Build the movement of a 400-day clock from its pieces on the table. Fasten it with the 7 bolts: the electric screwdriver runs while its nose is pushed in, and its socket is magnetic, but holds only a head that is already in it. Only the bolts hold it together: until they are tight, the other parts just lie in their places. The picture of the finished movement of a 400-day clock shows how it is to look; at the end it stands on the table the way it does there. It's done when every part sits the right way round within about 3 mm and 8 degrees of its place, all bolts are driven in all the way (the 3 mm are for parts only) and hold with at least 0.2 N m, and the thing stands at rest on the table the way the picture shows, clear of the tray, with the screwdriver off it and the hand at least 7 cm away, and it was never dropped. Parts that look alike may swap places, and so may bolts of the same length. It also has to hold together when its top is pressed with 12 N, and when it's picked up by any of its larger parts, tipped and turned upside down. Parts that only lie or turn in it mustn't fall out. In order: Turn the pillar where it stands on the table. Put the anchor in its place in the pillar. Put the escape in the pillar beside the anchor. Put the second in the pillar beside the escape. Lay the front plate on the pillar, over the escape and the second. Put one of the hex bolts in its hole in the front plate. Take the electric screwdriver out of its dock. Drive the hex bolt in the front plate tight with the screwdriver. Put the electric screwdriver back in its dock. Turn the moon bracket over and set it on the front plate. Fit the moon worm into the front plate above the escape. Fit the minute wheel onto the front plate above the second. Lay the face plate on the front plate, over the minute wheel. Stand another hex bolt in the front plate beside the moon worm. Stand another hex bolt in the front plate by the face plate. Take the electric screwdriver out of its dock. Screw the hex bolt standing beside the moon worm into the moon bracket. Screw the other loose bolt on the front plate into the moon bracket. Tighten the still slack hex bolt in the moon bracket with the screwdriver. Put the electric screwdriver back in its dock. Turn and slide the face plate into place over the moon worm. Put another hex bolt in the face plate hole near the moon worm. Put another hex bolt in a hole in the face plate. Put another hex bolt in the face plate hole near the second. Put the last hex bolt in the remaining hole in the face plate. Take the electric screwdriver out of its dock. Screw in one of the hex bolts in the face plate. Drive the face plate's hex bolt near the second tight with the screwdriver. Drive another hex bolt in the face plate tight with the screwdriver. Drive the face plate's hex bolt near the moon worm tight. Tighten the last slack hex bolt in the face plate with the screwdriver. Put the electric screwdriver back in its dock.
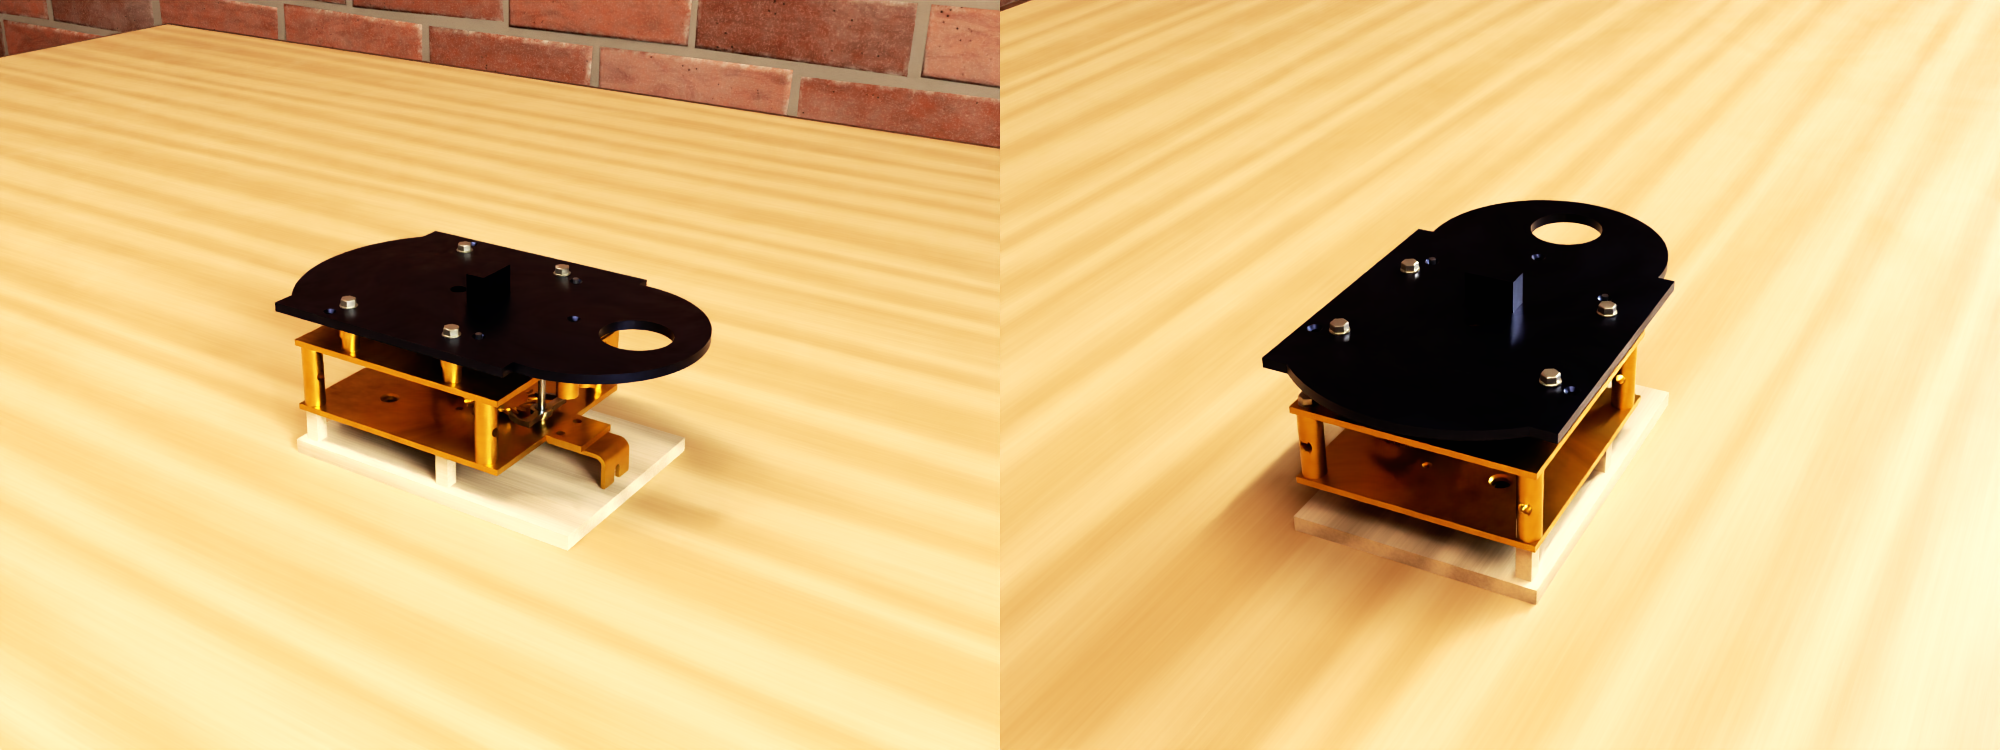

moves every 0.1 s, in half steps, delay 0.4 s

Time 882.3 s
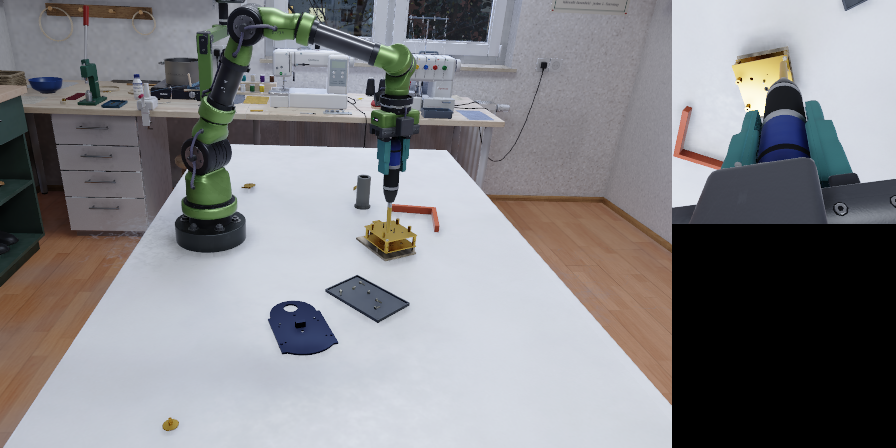C524 R535587527502600500413502451035e457518534

R488476595500480500500
R490484599500480500500
R489492603502478501500
R490496602502478501500
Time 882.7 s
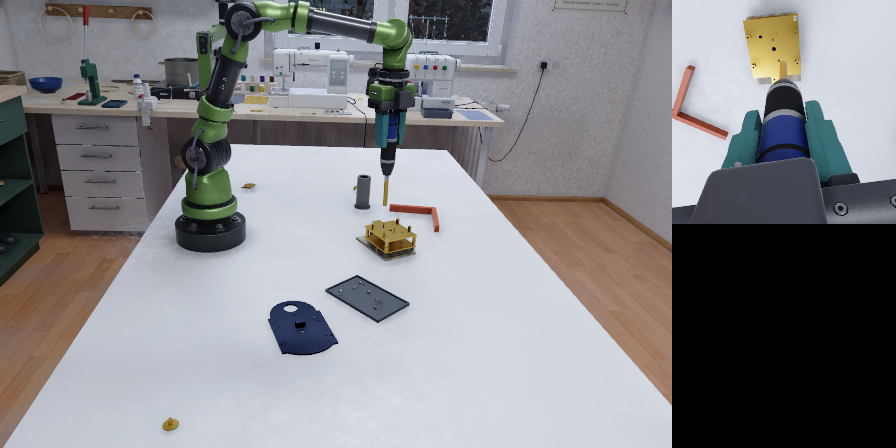C524 R533577544502600499420501440035e455516539

R491498597500480500500
R488498598499480502500
R487500599499478502500
R485502603500476500500
